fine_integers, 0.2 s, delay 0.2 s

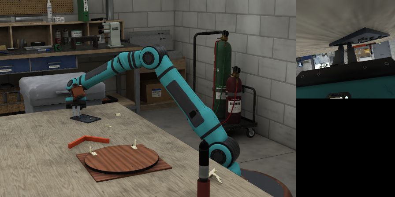R 654 -524 19, 22 81 -54, -96 26 0, 10. Camera 1221 1724 644, -39 -89 -23, -91 41 -2
65427,-52398,1860,-13570,17774,7452,1013

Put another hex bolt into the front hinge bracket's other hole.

65426,-52344,1871,-13567,17756,7491,763
